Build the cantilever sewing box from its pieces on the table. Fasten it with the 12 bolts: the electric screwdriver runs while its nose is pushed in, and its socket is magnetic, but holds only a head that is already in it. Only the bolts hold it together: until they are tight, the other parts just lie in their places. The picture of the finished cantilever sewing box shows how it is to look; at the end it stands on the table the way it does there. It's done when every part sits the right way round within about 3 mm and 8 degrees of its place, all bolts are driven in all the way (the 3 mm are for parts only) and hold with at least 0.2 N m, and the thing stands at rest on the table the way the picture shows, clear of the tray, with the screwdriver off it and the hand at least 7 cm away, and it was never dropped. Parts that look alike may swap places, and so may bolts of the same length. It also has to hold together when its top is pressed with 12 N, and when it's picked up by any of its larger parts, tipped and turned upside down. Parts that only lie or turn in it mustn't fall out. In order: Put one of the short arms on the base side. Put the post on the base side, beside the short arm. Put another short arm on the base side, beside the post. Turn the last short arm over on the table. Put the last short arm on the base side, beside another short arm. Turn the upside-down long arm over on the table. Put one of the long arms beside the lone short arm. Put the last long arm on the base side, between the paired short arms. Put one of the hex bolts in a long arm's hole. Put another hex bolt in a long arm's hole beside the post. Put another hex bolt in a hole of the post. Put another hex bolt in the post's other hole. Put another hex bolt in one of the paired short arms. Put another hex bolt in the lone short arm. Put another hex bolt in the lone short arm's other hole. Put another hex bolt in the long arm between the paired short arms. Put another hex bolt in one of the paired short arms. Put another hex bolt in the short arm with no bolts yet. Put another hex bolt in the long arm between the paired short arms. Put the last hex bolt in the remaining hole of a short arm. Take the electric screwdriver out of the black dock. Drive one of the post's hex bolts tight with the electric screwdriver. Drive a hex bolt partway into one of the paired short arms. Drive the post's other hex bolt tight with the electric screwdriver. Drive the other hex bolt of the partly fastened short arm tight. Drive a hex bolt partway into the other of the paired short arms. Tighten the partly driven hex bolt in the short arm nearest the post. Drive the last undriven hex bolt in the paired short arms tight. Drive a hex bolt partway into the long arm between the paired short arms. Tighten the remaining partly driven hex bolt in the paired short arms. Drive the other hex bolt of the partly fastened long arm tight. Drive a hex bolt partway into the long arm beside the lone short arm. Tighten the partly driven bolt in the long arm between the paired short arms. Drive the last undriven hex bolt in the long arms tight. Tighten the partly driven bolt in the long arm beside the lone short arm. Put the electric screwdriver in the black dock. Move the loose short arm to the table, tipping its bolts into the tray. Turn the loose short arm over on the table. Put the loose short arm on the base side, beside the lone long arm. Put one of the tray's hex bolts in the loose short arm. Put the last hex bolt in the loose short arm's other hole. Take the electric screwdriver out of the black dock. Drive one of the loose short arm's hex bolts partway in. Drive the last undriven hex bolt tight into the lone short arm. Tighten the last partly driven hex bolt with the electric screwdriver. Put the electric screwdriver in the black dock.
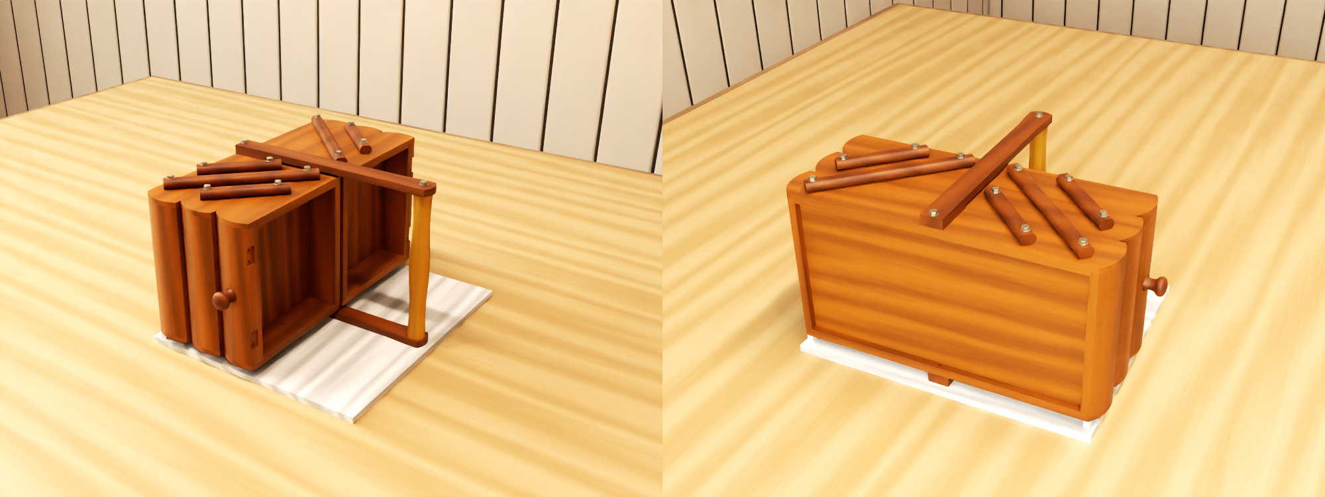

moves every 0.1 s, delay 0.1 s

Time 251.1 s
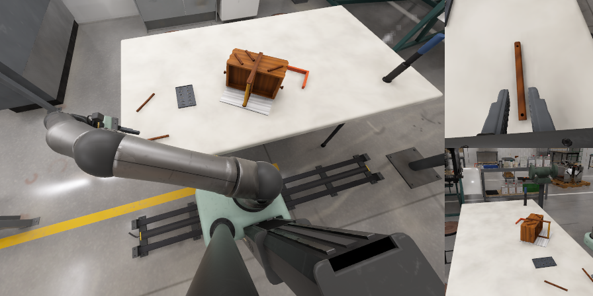C566 R407647330571567519525500403022e441572281

R499518499
R500514499
R500510499
R499506499
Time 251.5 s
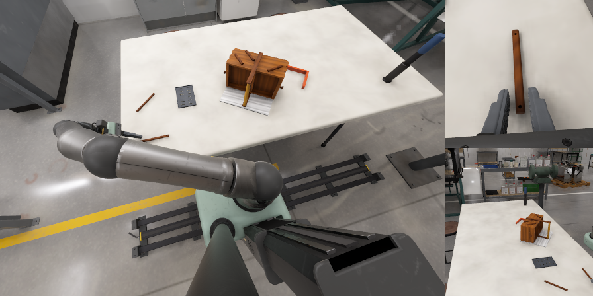C566 R407652329572567519525500403022e439577281

hold
hold
R500500500
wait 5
R500500500500500500497
R500500500500500500509
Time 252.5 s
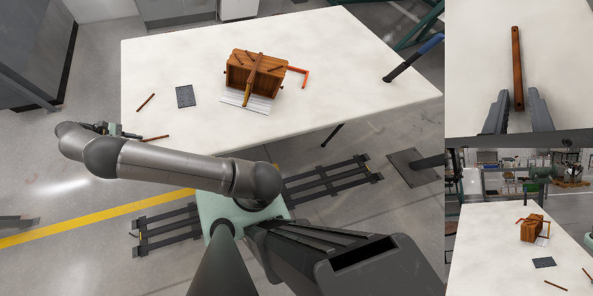C566 R407653329572567519525500403020e439577281

R500500500500500500497
hold
hold
R500500500500500500497
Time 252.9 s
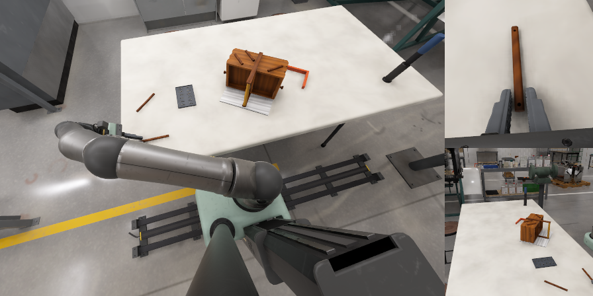C566 R407653329572567519525500403017e439577281

hold
R500500500500500500497
hold
hold
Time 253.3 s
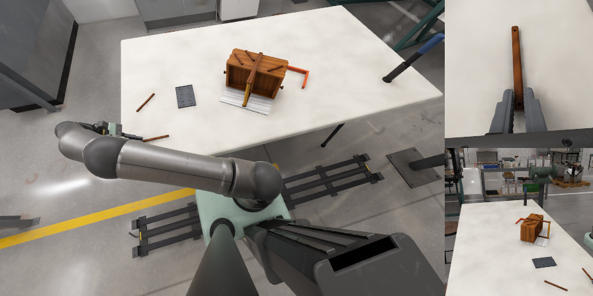C566 R407653329572567519525500403012e439577281

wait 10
R500497500500500503500
R500493501499500506500
R500487501497500510500
R500483500496500515500e517462496
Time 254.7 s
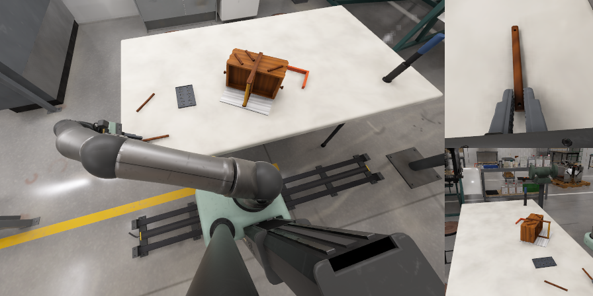C566 R407651329567572518525500403012e442570281

R501477500495500519500
R501475499494500521500
R501475501494500523500
R501476500494500524500
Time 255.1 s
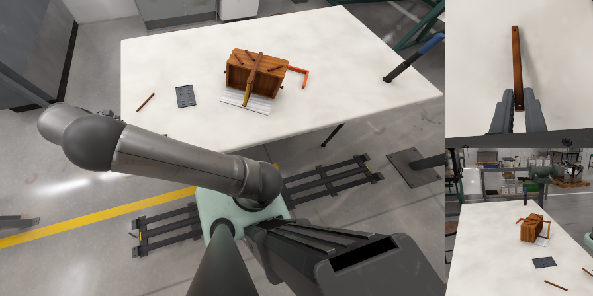C566 R408640330539591510525500403012e455549281

R501477501494500524500
R502478501494500524500
R501480500494500524500
R501482500494500524500e539472506
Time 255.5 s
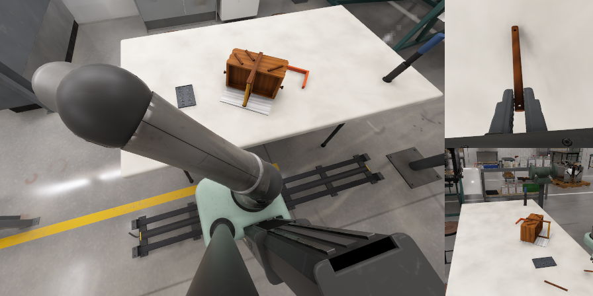C566 R408631330508600503525501403012e473531284

R501485500493500523500
R502486501493500523500
R502489501494500524500
R502492500494500524500
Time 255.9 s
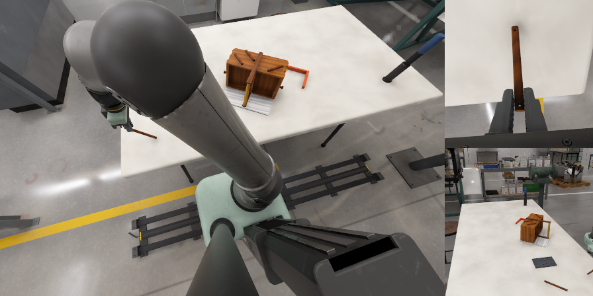C566 R409625330473596493525500403012e489522288

R503494500493500524500
R503496501493500524500
R503498501494500524500
R503501501494500523500
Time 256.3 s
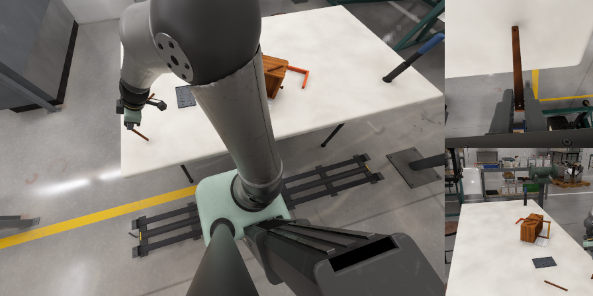C566 R410623330440579484525500403012e499520295

R503502502494500522500e500504517
R502503502495500520500
R503505502496500516500
R505506502497500513500
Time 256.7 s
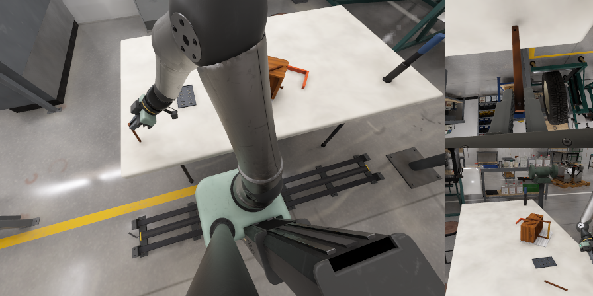C566 R412625331418553479525499403012e498522303

R510507503
R516510504500500500500
R517510505502500495500
R515509504502500491500
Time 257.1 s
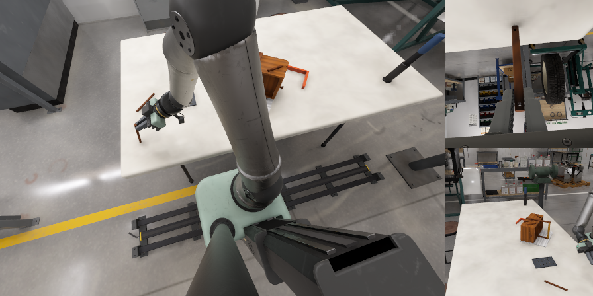C566 R418628333416551479525500403012e498523306

R513508503503500488500
R512507503503500488500
R511507502503500488500
R511508503503499488500
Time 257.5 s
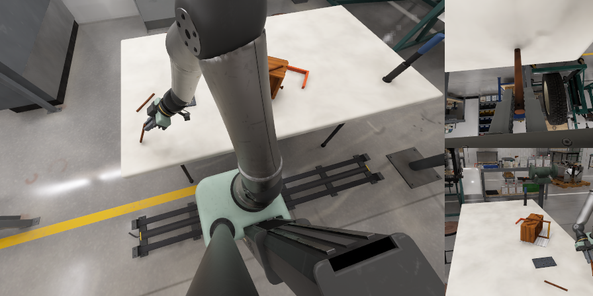C566 R423631334425563481525500403012e501521302

R511508502503500488500
R511508503503500488500
R510507502503500489500
R510508503503500489500
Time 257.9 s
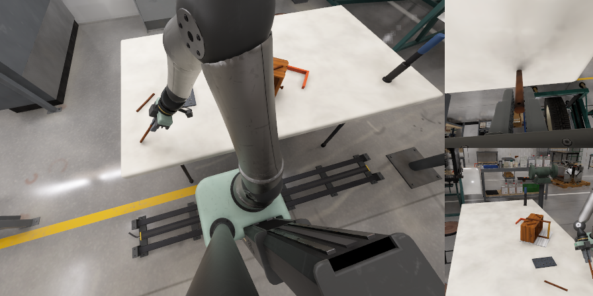C566 R428635335439578484525500403012e501520299

R510509503503500488500
R509509503503500488500
R508509502503500489500
R507510502503500489500
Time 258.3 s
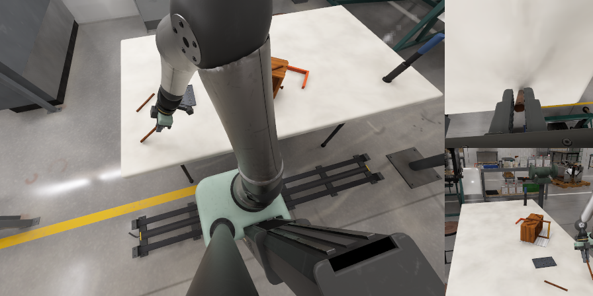C566 R432638336452587487525500403012e499520297

R507510502503500488500
R507510502503500488500
R506510501503500488500
R506511501503500488500
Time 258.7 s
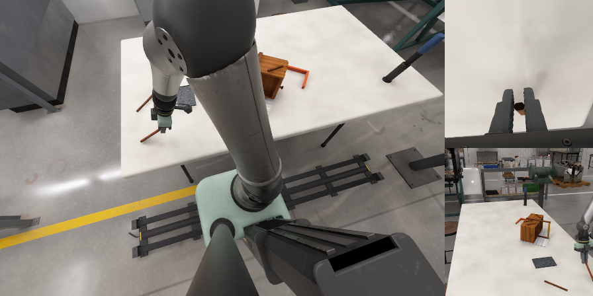C566 R435643337470595492525500403012e494522295

R505510501503500489500
R505511501503500489500
R505511500503500488500e478508490
R504511500503500488500
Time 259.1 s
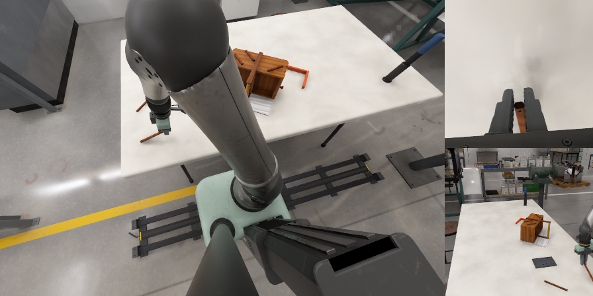C566 R437647337484599496525500403012e486525292

R503512500503500489500
R502513501503500491500
R502513500
R501512500500500498516
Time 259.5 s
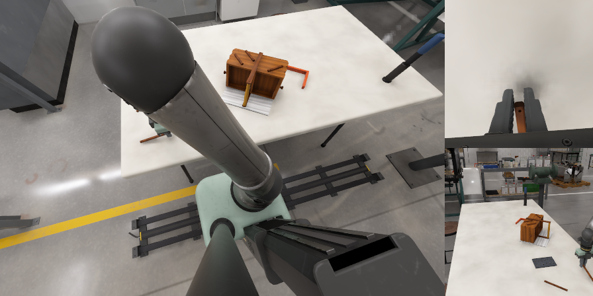C566 R438652337499600500525500403012e478529290

R501508500
hold
hold
hold
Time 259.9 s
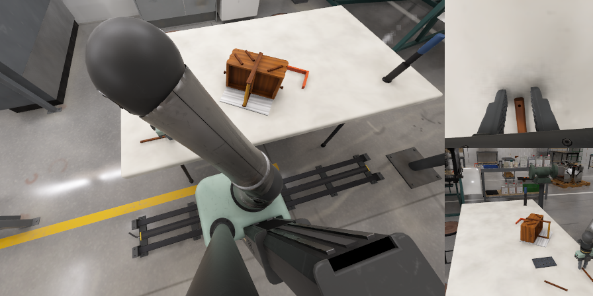C566 R439655337500600500525500403028e477530290

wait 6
R500500500500500500500
hold
hold
hold
R499498500
R499491500
R499484500
R500479499
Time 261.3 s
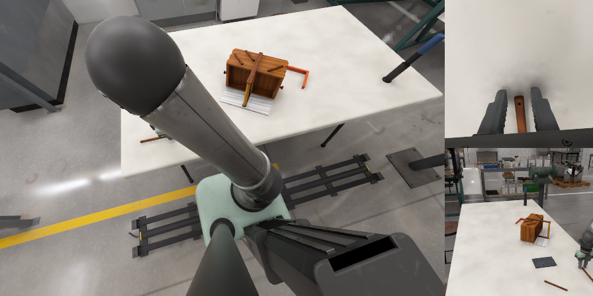C566 R438651337500600500525500403028e479528289

R499474500500500500528
R497468499
R495466499
R494468500e512493491
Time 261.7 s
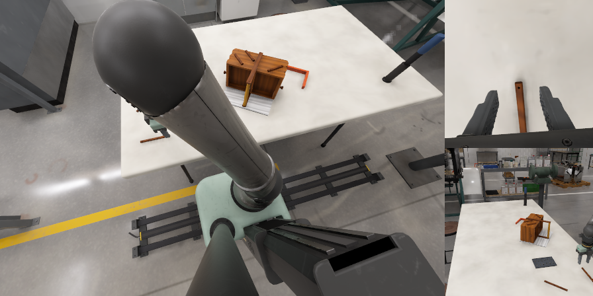C566 R437640337500600500525500403056e486524286

R493473500
R493478499
R494482499
R494486499
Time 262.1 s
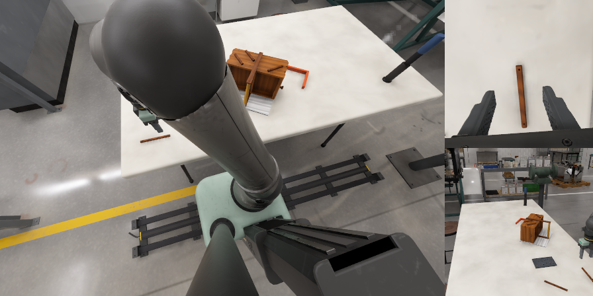C566 R434628337500600500525500403056e490522284

R495491499
R498496500
hold
hold
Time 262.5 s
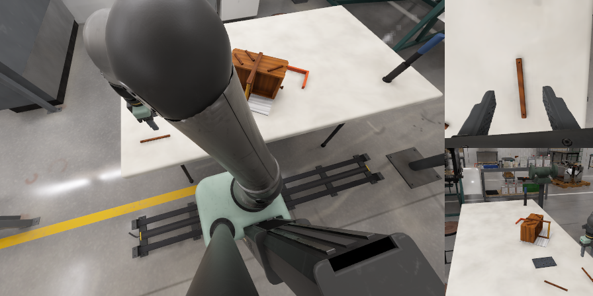C566 R433625337500600500525500403056e490521283

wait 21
R499501500500500500466
R497505499
R494511498
R490520497
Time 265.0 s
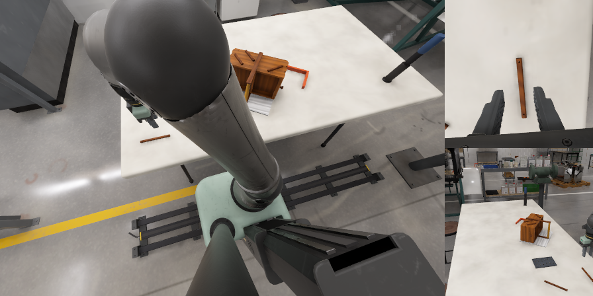C566 R432627336500600500525500403022e488522284

R486527496
R486532496
R488535497
R492533498e478514503
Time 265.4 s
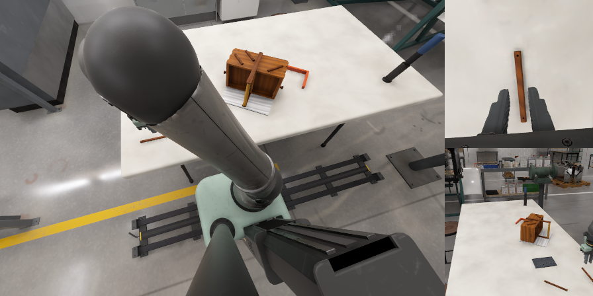C566 R426641335500600500525500403022e478528286

R496529499
R498524500
R500520500
R501514500
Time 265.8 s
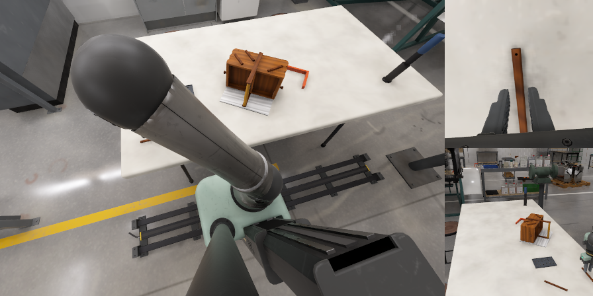C566 R425651334500600500525500403022e472533287

R500510499
hold
R500501500
hold
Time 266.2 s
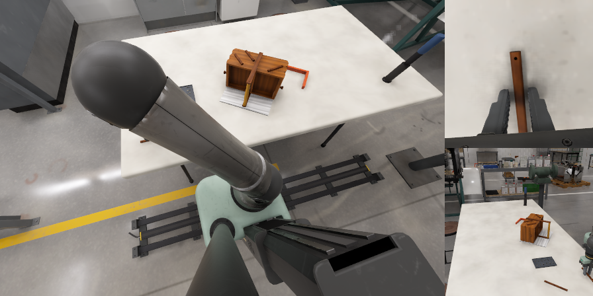C566 R425655334500600500525500403022e471534288

hold
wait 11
R500501500500500500497
R500501500500500500509
R500500500500500500497
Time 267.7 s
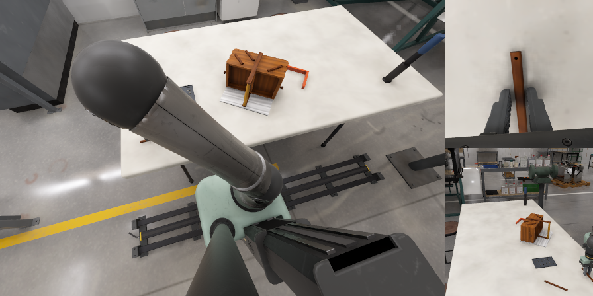C566 R425655334500600500525500403020e471534288

hold
R500500500500500500497
hold
R500500500500500500497
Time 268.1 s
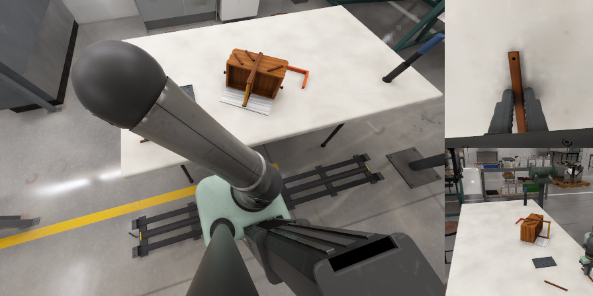C566 R425655334500600500525500403011e471534288

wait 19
R500499500
R500493500
R501486500
R503479501
R506474503
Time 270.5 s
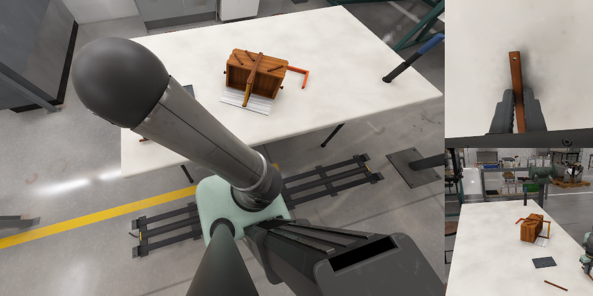C566 R426649334500600500525500403011e474531287

R513470507500499500500e519487495
R522468513
R530469519500499500500
R536472524500499500500
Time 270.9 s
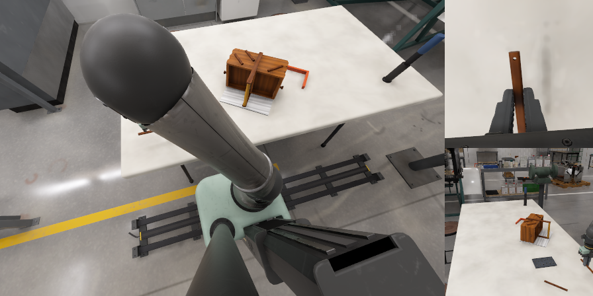C566 R433637339500600500526500403011e485524286

R538475524500498499500
R538478523
R538480523500499500500
R539482525500499500500
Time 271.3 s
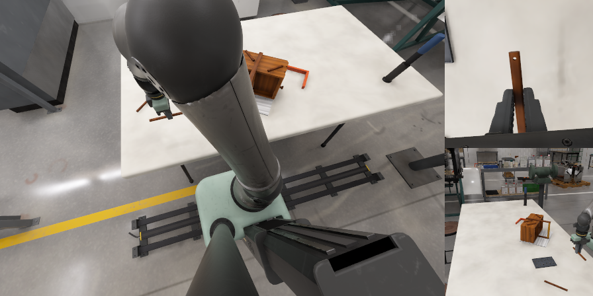C566 R449627349500600500528500404011e497519288

R540484525500498499500
R540486525e514496503
R541486525500499500500
R540485526500498500500
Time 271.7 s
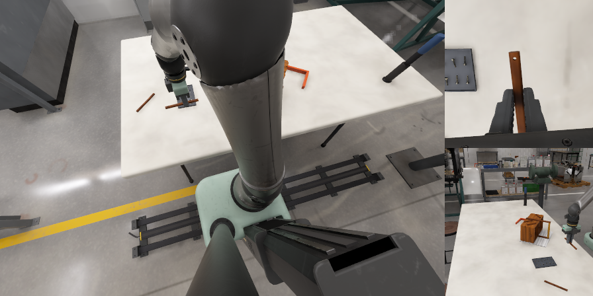C566 R467620360500600500530500405011e504517290

R541485525
R542486524500499499500
R543487523500498500500
R543488524
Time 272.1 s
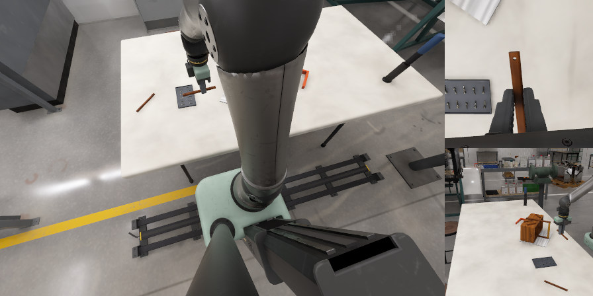C566 R485613371500600500533500405011e510517293

R543489524500499500500e502502509
R543491524500498499500
R543491524
R544491525500499500500
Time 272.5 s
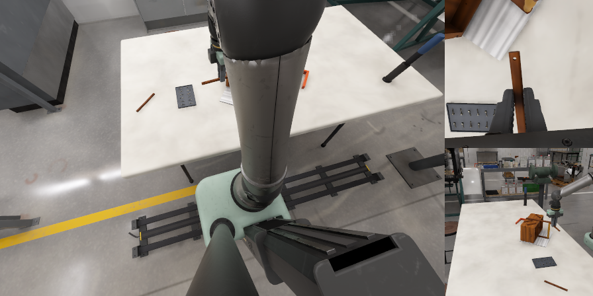C566 R504608382500600500535500406011e510518299

R544491524501498500500
R545492523
R544493523500499500500e500509524
R544496524500498500500
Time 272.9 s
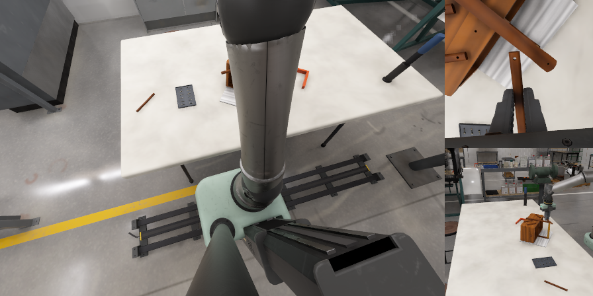C566 R524604392500600500537500407011e511521308

R544497524
R545497524500499499500
R542500523500499499500
R540503521500498500500e510514529
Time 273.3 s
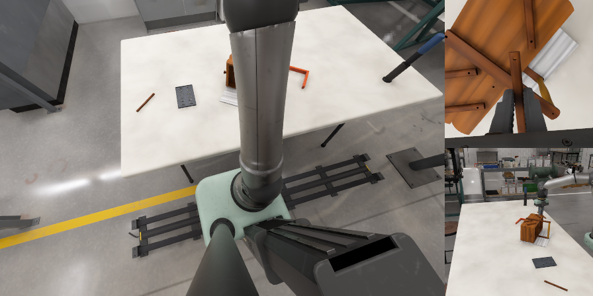C566 R545603404500600500540500408011e515526321

R536504518
R530507516501499500500
R523511512
R517513508
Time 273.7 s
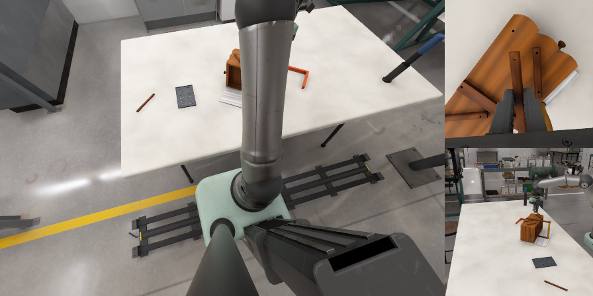C566 R558606411500600500541500409011e520532331

R510513504
R504512501
R500507500
hold
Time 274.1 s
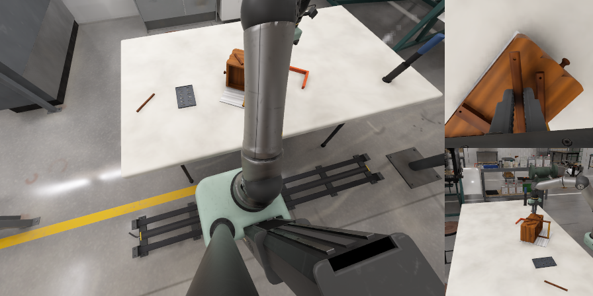C566 R561611412500600500541500409011e521534333

hold
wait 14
R500501500
R500503500
R499504500
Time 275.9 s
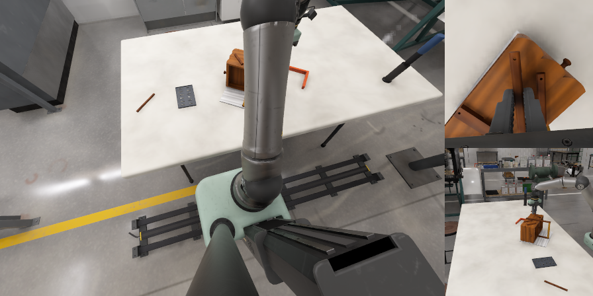C566 R561612412500600500541500409011e521534333

R499504500
R500504500
R500505500
R500504500
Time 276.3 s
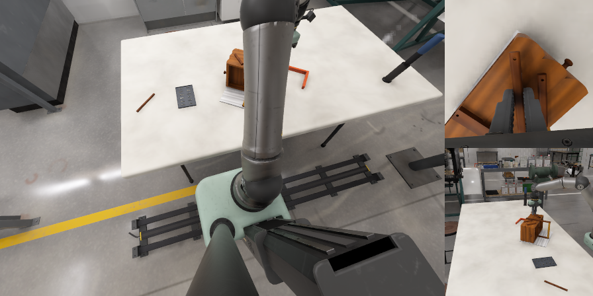C566 R561614412500600500541500409011e521534334

R500504500
R500504500e497503503
R500503500
R500502500
